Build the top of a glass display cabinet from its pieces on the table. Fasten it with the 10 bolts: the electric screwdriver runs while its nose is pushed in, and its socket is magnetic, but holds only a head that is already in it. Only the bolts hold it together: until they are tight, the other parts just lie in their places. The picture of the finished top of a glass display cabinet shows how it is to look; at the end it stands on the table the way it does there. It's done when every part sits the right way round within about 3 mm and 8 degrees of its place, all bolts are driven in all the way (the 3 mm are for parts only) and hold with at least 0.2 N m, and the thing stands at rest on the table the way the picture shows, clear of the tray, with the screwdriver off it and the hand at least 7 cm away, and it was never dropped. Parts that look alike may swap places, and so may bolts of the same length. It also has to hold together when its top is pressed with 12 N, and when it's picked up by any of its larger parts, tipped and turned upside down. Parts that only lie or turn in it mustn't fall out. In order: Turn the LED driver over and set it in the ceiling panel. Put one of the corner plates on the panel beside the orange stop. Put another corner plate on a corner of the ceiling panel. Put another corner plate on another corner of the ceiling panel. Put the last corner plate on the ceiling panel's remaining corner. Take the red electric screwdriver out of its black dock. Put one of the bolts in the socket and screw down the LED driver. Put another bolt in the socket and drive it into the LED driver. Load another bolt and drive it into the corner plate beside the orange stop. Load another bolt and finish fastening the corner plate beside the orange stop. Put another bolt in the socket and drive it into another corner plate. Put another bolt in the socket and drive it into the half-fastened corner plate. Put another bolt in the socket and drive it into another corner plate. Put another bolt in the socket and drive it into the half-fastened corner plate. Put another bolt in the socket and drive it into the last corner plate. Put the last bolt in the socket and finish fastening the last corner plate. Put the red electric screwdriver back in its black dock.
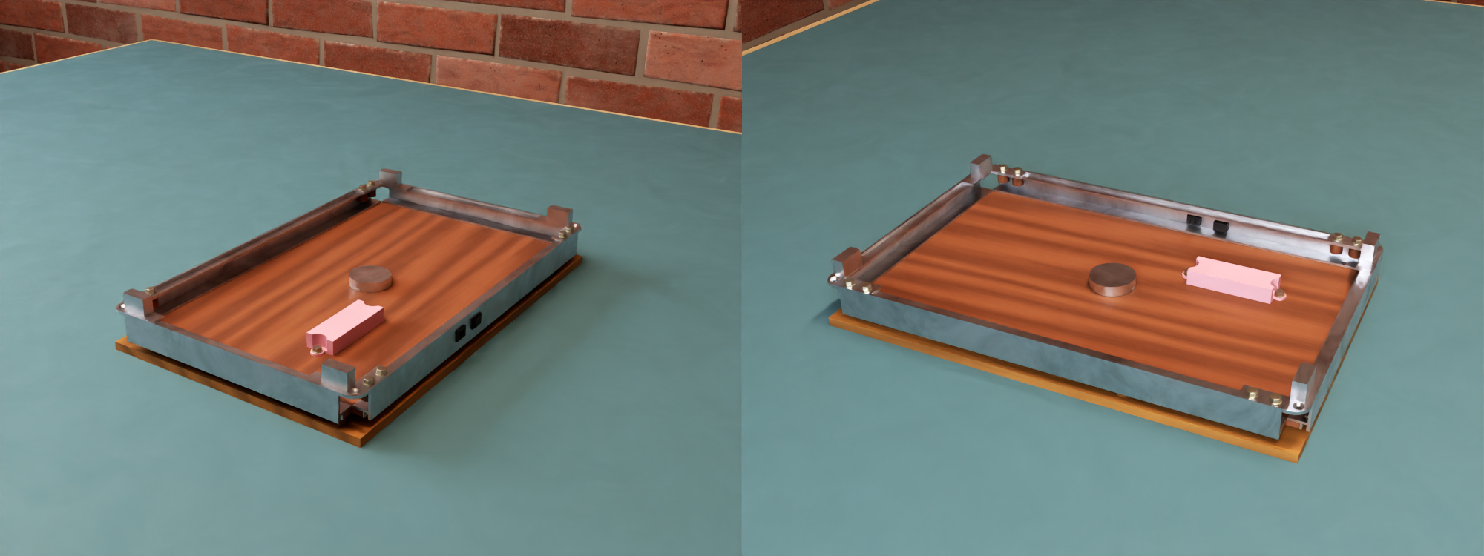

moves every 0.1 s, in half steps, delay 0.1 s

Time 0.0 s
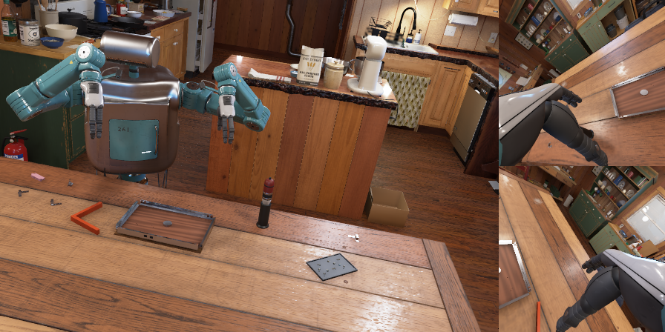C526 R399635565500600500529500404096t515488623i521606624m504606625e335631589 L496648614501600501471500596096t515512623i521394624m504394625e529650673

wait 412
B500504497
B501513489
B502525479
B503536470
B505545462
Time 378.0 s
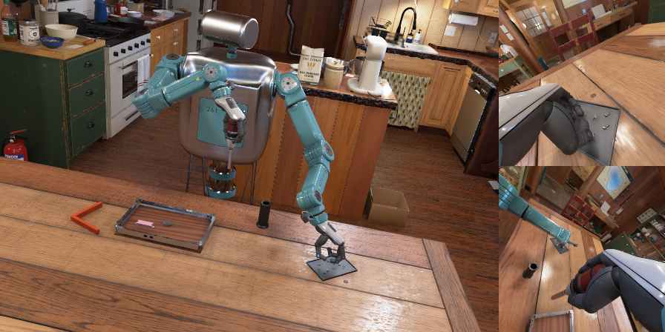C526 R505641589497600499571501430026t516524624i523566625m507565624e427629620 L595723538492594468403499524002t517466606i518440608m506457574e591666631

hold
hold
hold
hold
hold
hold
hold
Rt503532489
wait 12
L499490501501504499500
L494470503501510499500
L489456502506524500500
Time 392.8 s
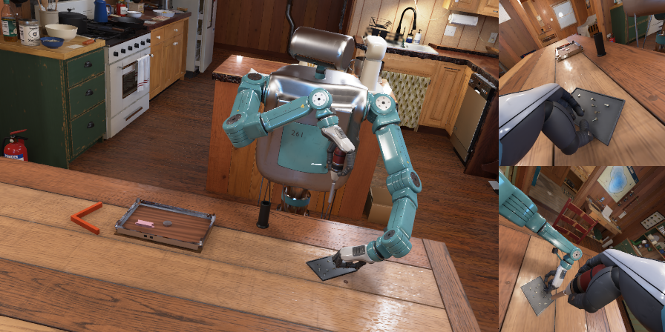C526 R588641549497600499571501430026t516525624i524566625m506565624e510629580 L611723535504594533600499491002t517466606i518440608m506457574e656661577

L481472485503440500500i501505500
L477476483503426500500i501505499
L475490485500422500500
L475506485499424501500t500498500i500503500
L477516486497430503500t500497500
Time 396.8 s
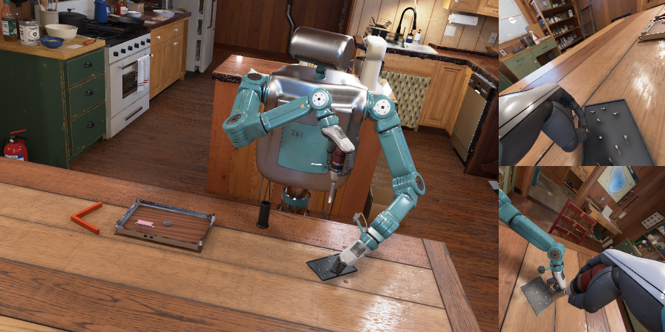C526 R588641549497600499571501430026t515525624i522567625m506565624e510629580 L600723529474594520563501578000t518460606i519449608m507456565e670671595

hold
hold
hold
hold
hold
hold
Rt502531489
Ri499486496
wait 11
L501500501500498500500
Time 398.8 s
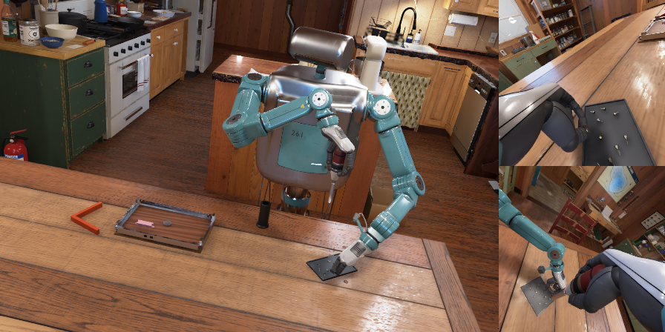C526 R588641549497600499571501430026t515525624i523566625m506565624e510629580 L600723529474594520563501578000t518460606i519449608m507456565e670671595

L503492506500478500500
L502484511501456499500
L502484517501438499500
L502490520500426497500
L500496524499420499500
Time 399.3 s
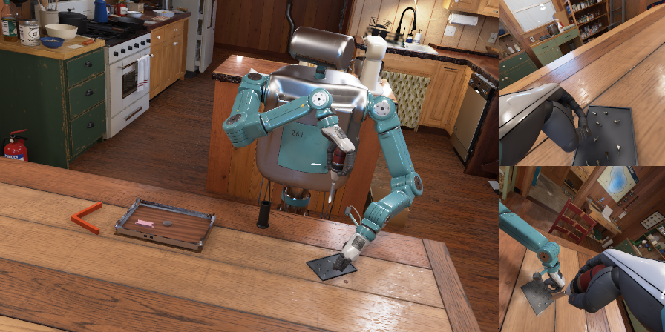C526 R588641549497600499571501430026t515525624i523566625m506565624e510629580 L600720531469595509526500597000t518460606i519449608m507456565e670677606

L500502524499418499500
L500508521499424501500
L500512518499432501500
L501514513499442499500e430522539
L501514507499452499500e457510512
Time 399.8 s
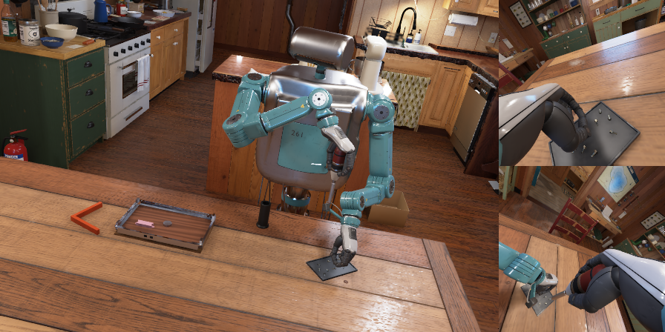C526 R588641549497600499571501430026t515525624i523566625m506565624e510629580 L600721535468594488467500594000t518460606i519449608m507456565e655687621

L501508504499472499500
Rm500486493
L499502501501498499500
hold
hold
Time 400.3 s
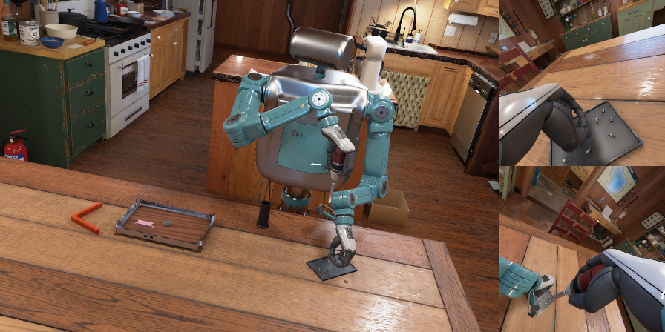C526 R588641549497600499571501430026t515525624i523566625m507565624e510629580 L600723535472594483450501587000t518460606i519449608m507456565e649688622

Rt503531489
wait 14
Rt504531489
hold
hold
hold
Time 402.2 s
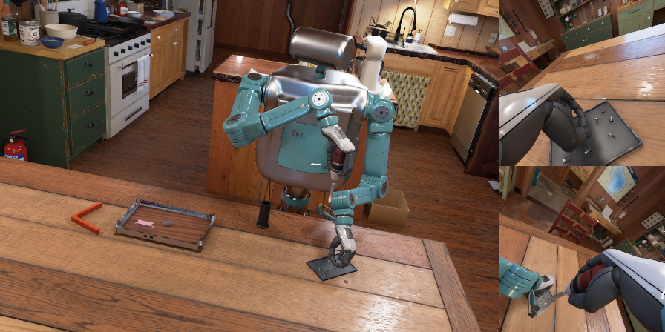C526 R588641549497600499571501430026t516525624i523566625m507565624e510629580 L600723535472594483451501587000t518460606i519449608m507456565e649688622

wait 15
Rt502531489
hold
hold
hold
hold
hold
hold
hold
Rt503531489
hold
hold
hold
hold
hold
L496502498e505498493
L490502498
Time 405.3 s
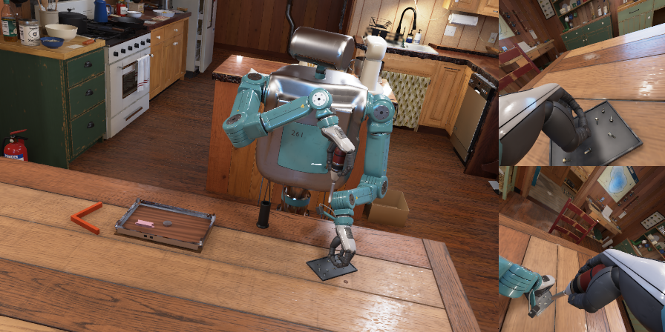C526 R588641549497600499571501430026t516525624i523566625m507565624e510629580 L600723535472594483451501587000t518460606i519449608m507456565e649688622

L489502497e502498487
L488502495
L490504495e501498486
L489504497
L489504497
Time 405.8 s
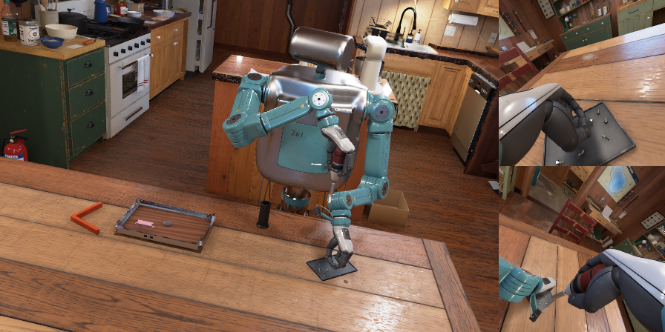C526 R588641549497600499571501430026t516525624i523566625m507565624e510629580 L597724534472594483451501587000t518460606i519449608m507456565e649688619

L489502497
L489504497e499498490
L489504497
L490504495500502500500e505496485
L490504498
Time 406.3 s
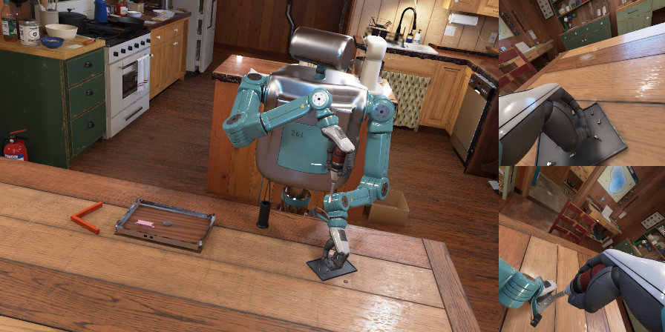C526 R588641549497600499571501430026t516525624i523566625m507565624e510629580 L594725533472594483451501587000t518460606i519449608m507456565e648687616

L492506497e504496486
L490506498
L493504498
L493506498
L496506498
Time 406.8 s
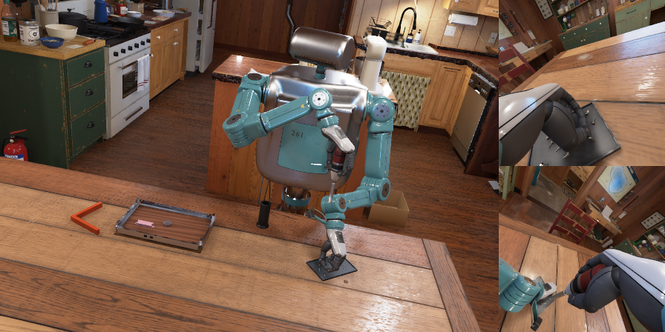C526 R588641549497600499571501430026t516525624i523566625m507565624e510629580 L592726533472594483451501587000t518460606i519449608m507456565e647687614

L496504498
L497504500
L499504499
L500504500
L500504500
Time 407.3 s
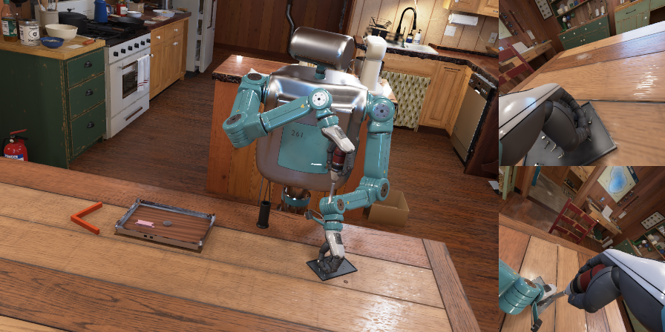C526 R588641549497600499571501430026t516525624i523566625m507565624e510629580 L591727532472594483451501587000t518460606i519449608m507456565e646687614

hold
L500504500
L500500500
hold
hold
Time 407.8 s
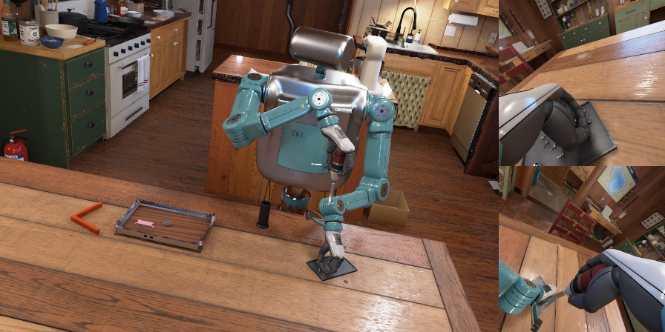C526 R588641549497600499571501430026t516525624i523566625m507565624e510629580 L591728532472594483451501587000t518460606i519449608m507456565e646687614

hold
hold
hold
hold
hold
L503500503
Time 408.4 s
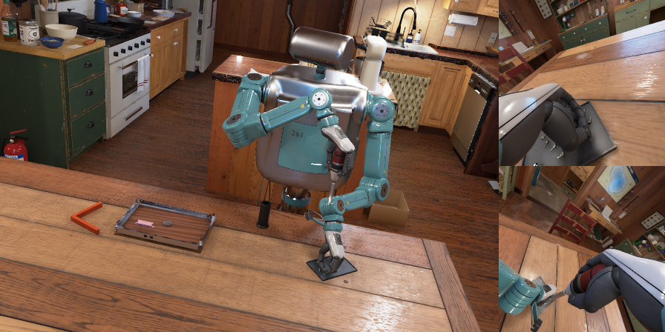C526 R588641549497600499571501430026t516525624i523566625m507565624e510629580 L591728532472594483451501587000t518460606i519449608m507456565e646687614

L507498505
L512498505
L515500508
L514500509
L514500509
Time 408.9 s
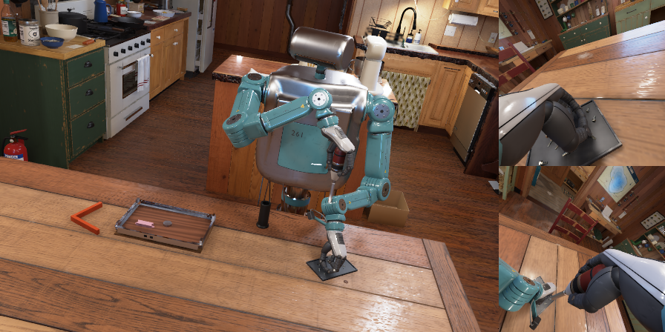C526 R588641549497600499571501430026t516525624i523566625m507565624e510629580 L593728533472594483451501587000t518460606i519449608m507456565e648687615

L515500508
L518500508
L515500508
L512500508
L510500505
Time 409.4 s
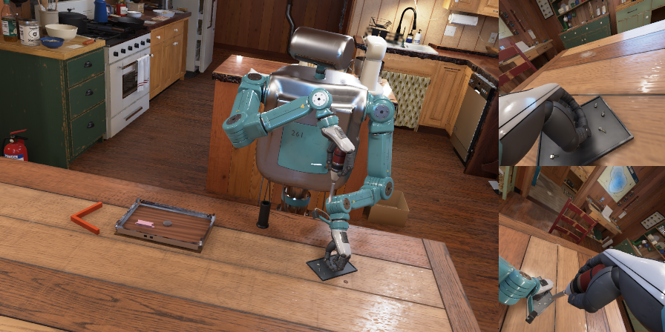C526 R588641549497600499571501430026t516525624i523566625m507565624e510629580 L597727536472594483451501587000t518460606i519449608m507456565e652687618

L506500503
L501496501
L500488500
L504480502
L515480508
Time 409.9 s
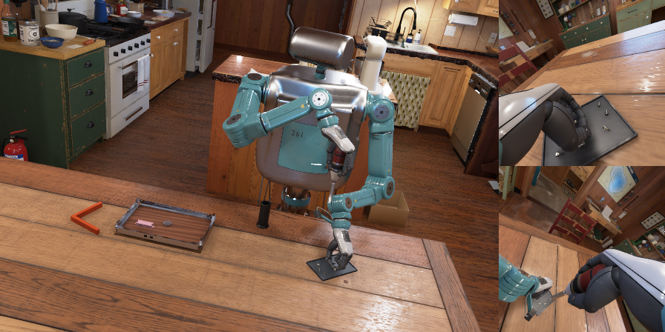C526 R588641549497600499571501430026t516525624i523566625m507565624e510629580 L599726536472594483451501587000t518460606i519449608m507456565e653687619

L526486514
L532496514503500503500
L525498510
L512498505503502500500
L503496500
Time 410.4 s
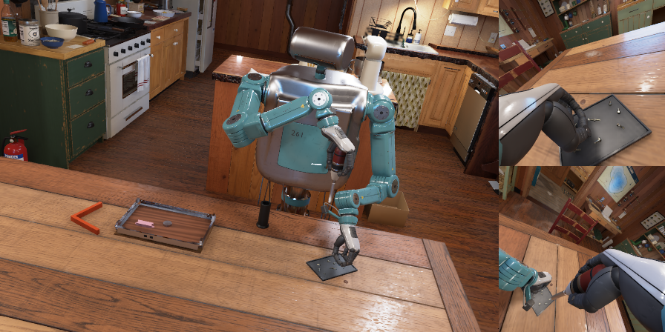C526 R588641549497600499571501430026t516525624i523566625m507565624e510629580 L605723539470594484451500587000t518460606i519449608m507456565e659686622

L500496500500500500500
L500498500
hold
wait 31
Rt504531489
hold
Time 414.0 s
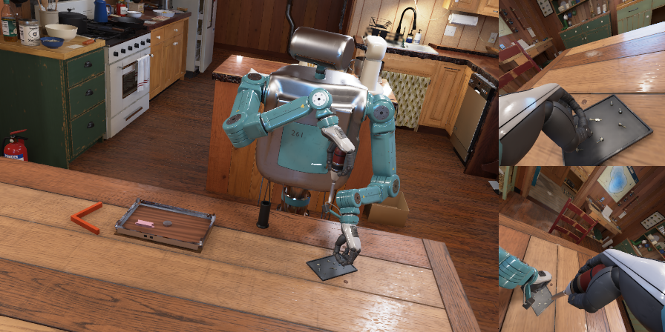C526 R588641549497600499571501430026t516525624i523566625m507565624e510629580 L605723539470594485452499588000t518460606i519449608m507456565e659686621

hold
hold
Rt503531489
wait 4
Rt502531489
hold
hold
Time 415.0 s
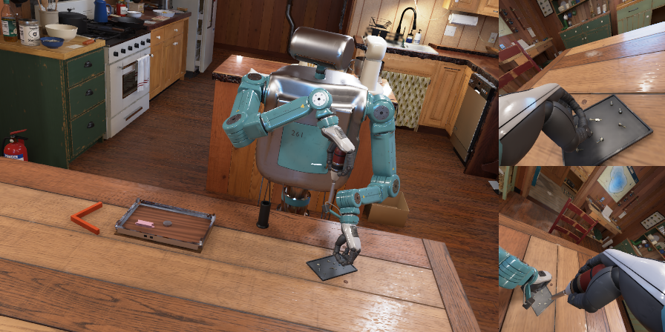C526 R588641549497600499571501430026t516525624i523566625m507565624e510629580 L605723539470594485452499588000t518460606i519449608m507456565e659686621

hold
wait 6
L501496499501516499500t500497499i500502499m500500501e523490484
L503490494506538497500t500501499i500498499m500499503
L506486489509560498500t500505500i499493500m500500504
L506484489510574499500t500506500i499492500m500501508
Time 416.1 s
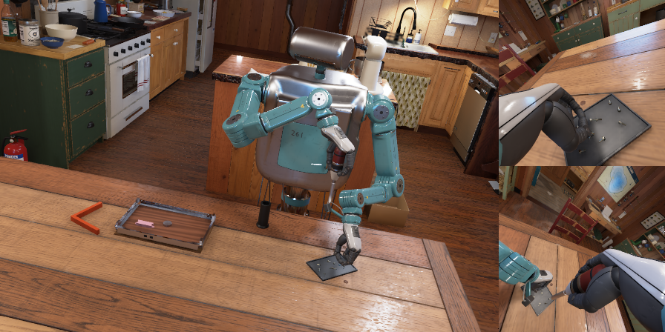C526 R588641549497600499571501430026t516525624i523566625m507565624e510629580 L605722539470595493468497595000t518461606i519447607m507455567e668682616

L508486490510584499500
L508488490508590500500m500501504
L510490491507590505500m500500502
L512494489505590506500
L511498488502588509500
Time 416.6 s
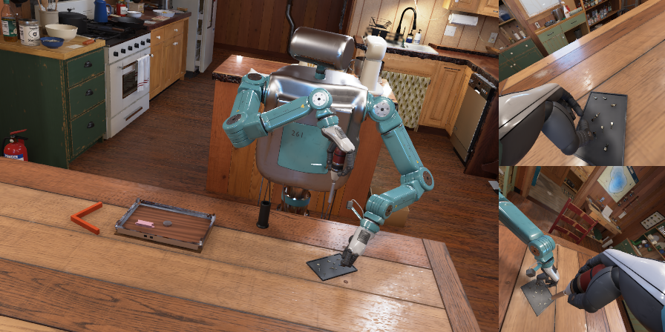C526 R588641549497600499571501430026t516525624i523566625m507565624e510629580 L608719538476595522544490589002t518466606i518440608m507457574e682665598

L508504488501586510500
L505508490498580510500
L503512492495574510500
L503514492495564507500
L502512493494552505500
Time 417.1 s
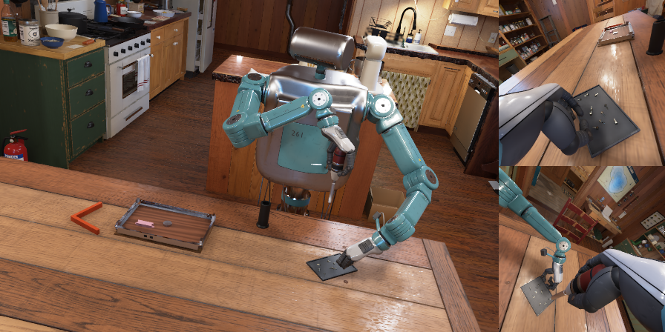C526 R588641549497600499571501430026t516525624i523566625m507565624e510629580 L611721536489594533590496543002t518466606i518440608m507457574e674662587

L500508494496534504500
L500504497499516501500
L501502499
hold
hold
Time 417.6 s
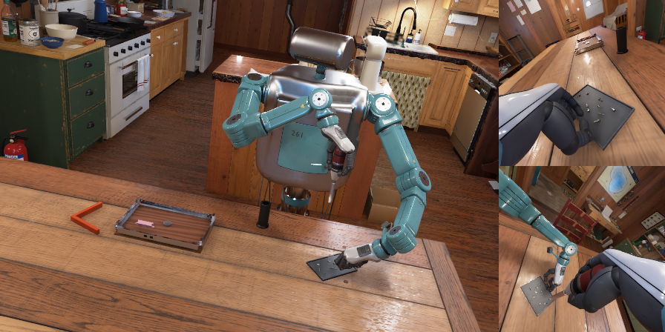C526 R588641549497600499571501430026t516525624i523566625m507565624e510629580 L611723535495594533598499517002t518466606i518440608m507457574e666662581

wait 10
Rm499486494
hold
hold
hold
hold
hold
hold
hold
Rt502531489
hold
hold
hold
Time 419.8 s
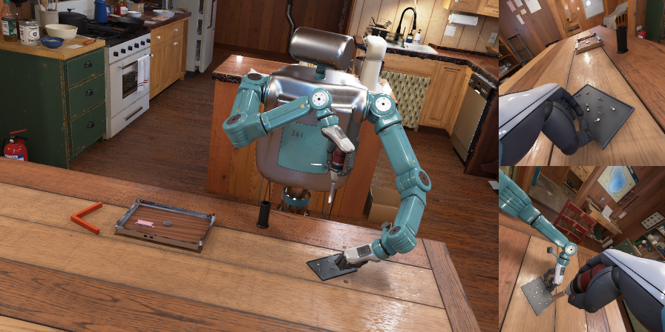C526 R588641549497600499571501430026t515525624i523566625m506565624e510629580 L611723535495594533598499518002t518466606i518440608m507457574e666662581

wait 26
L500500503500502500500
L500502506500504500500
L498506510500506500500
L497508511500508500500
L498508510499508499500
L500506508499508499500
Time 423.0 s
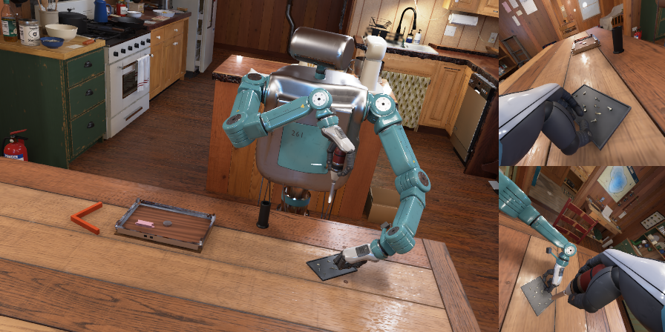C526 R588641549497600499571501430026t515525624i523566625m506565624e510629580 L611724536496594533599499514002t518466606i518440608m507457574e666662581

L500506508500508500500
L498508507500506500500
L497508506500504500500
L498508507500504500500
L498508507500504500500
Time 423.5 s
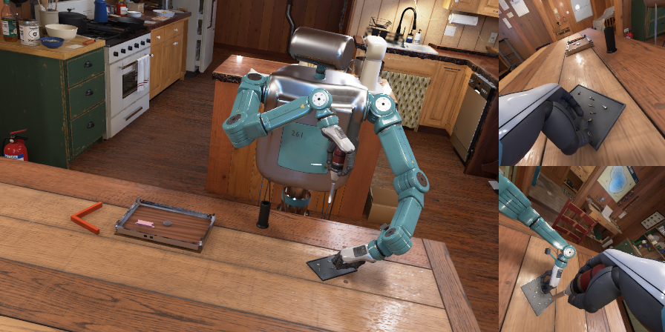C526 R588641549497600499571501430026t515525624i523566625m506565624e510629580 L611726538499594533600499507002t518466606i518440608m507457574e665663582

L498508504
L500508503500502500500
L500506503
L500504500
L500504500
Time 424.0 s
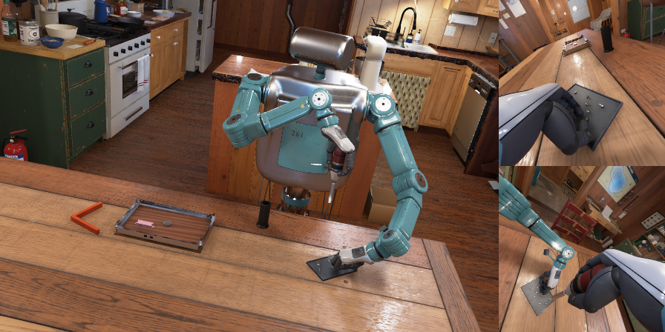C526 R588641549497600499571501430026t515525624i523566625m506565624e510629580 L611728539499594533600499505002t518466606i518440608m507457574e664663582

hold
L500504500
hold
L500504500
hold
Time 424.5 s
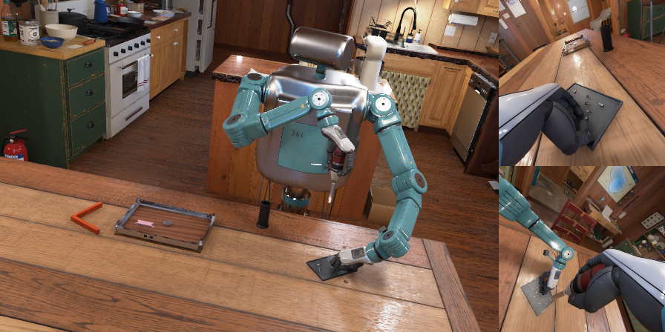C526 R588641549497600499571501430026t515525624i523566625m506565624e510629580 L610729539499594533600499505002t518466606i518441607m507457574e663663582

L500500500t500500501
hold
hold
Li500500501
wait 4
L501504501
L501506501i500499500
Lt499500500
hold
hold
Li499500500
hold
hold
Lt500496500i501504500
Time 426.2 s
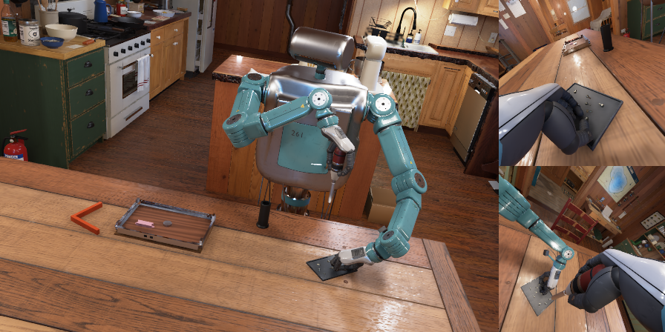C526 R588641549497600499571501430026t515525624i523566625m506565624e510629580 L610729539499594533600499505002t518465606i518440607m507457574e663663582

hold
Li501504500
Li500504501
Li500504501
L500504500t499499501i500504501
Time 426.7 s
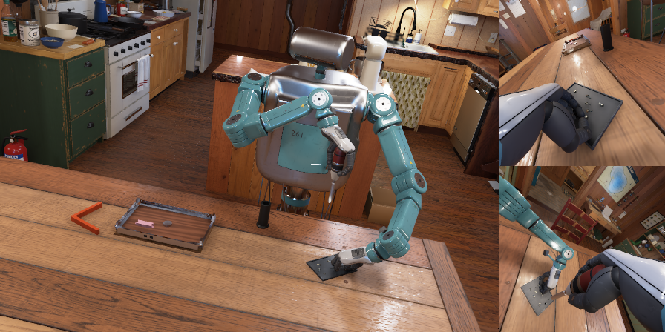C526 R588641549497600499571501430026t515525624i523566625m506565624e510629580 L610729539499594533600499505000t518462606i519446607m507457574e663663582

Lt500497500
hold
Lt500500499i500501499m500500499
Lt500499498i501503498m500500497
Lt500496498i501505497
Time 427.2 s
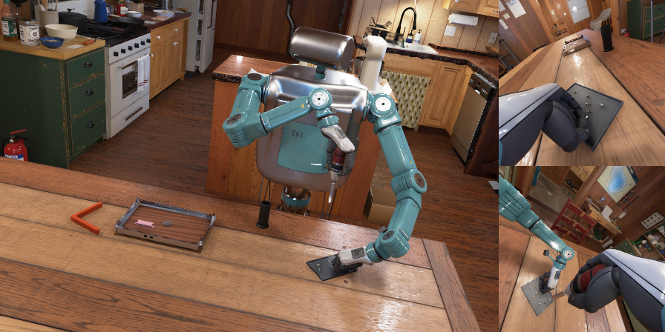C526 R588641549497600499571501430026t515525624i523566625m506565624e510629580 L610728539499594533600499505000t518461606i519448608m507457574e663663581

Ri499487496 Lt500495498m500500497
Lm500500497
Lm500500497
L501502501m500500497
L501500501m500500497
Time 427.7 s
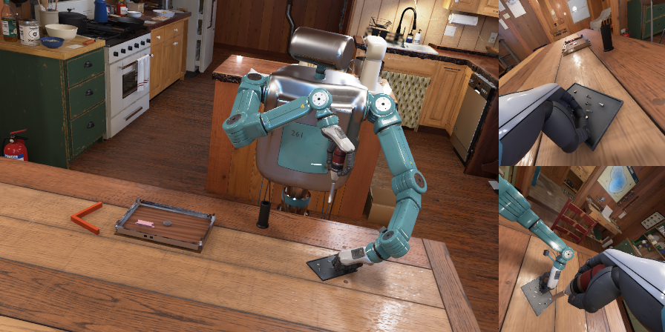C526 R588641549497600499571501430026t515525624i524566625m506565624e510629580 L610729539499594533600499505000t518461606i519448607m507456569e663663581

L501494501m500500497
L500488500m500500497
L497484500m500500497
L497484500
L500488500m500499498
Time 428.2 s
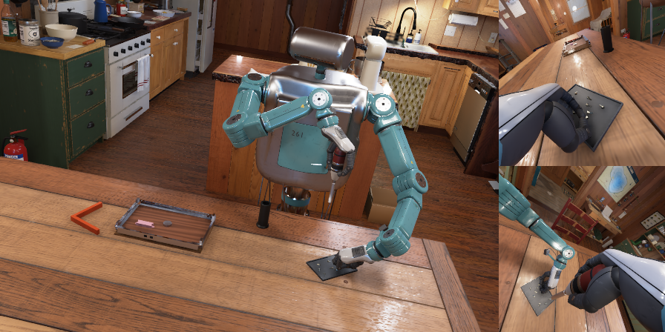C526 R588641549497600499571501430026t515525624i524566625m506565624e510629580 L610727539499594533600499505000t518461606i519448608m507456565e664663582

hold
hold
hold
hold
hold
hold
hold
hold
hold
hold
Rt503531489
hold
hold
hold
hold
Ri498486496
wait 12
Rt504531489
hold
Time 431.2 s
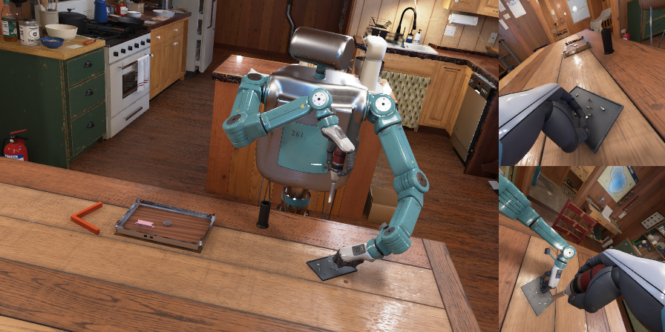C526 R588641549497600499571501430026t515525624i524566625m506565624e510629580 L610725539499594533600499505000t518461606i519448608m507455563e665663582

hold
hold
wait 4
Lt501495497
hold
hold
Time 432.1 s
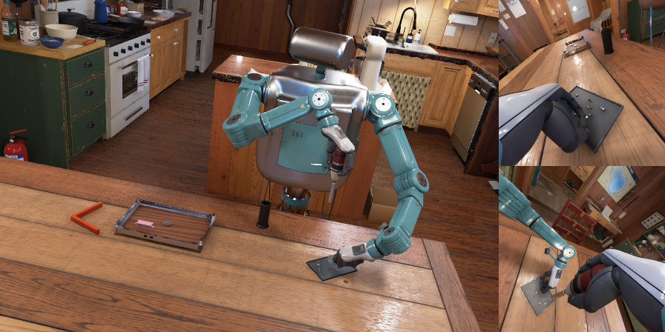C526 R588641549497600499571501430026t516525624i524566625m506565624e510629580 L610725539499594533600499505000t518461606i519448608m507455563e665663582

hold
R501500501499500499500 L499496501
R504504507495506488500 L496474504507498502500
R505512512491510478500 L493450507515494505500
R508516512490510474500 L487432509528488510500
R510520508491508478500 L482428516543482512500
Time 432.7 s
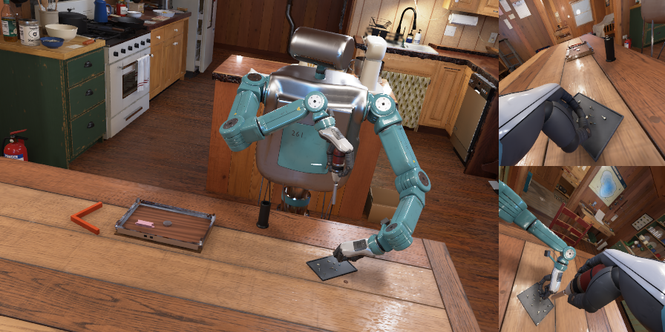C526 R590643550510599493566488426026t516525624i524566625m506565624e507636582 L609716541494590543599502510000t518461606i519448608m507455563e666661581

R511524501495506488500m499487494 L476428519559476517500
R509526495497504494500 L474430518568472522500
R506516495 L477434516572470523500
L480442513575472524500
Rt503531489 L481450512575472524500
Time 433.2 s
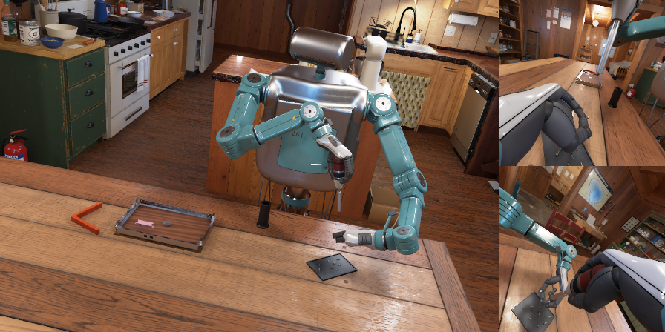C526 R592648550516598490563482425026t516525624i524566625m506565624e506642584 L602698546468554578594506534000t518461606i519448608m507455563e663662580

L484460512572472523500
L487470509566476519500e506528530
L488478508559478517500
L490482507550482514500
L493486507540484512500
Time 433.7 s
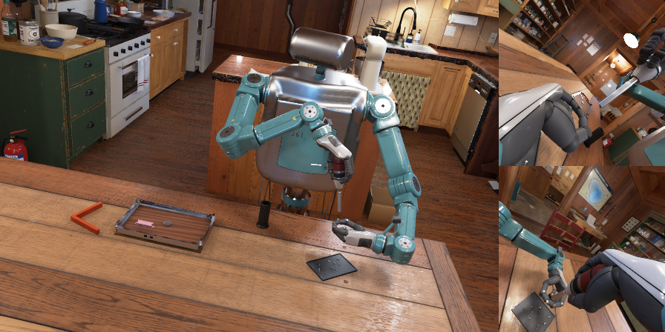C526 R592648550516598490563482425026t516525624i524566625m506565624e506642584 L597686549444495583583495555000t518461606i519449608m507455563e662669586

L496494504524490508500
L499498501
Ri497486495
hold
hold
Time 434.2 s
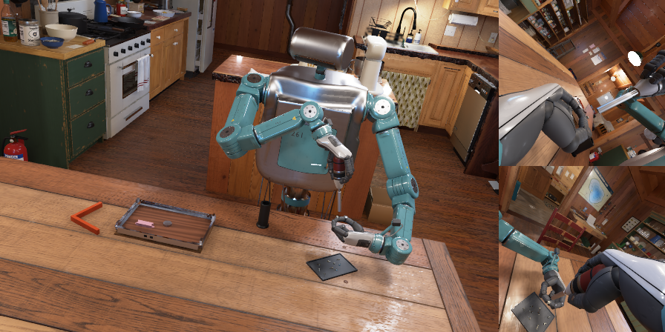C526 R592648550516598490563482425026t516525624i523566625m505565624e506642584 L596684549440481578580490559000t518461606i519449608m507455563e663672591

hold
Rt502531489
hold
hold
hold
hold
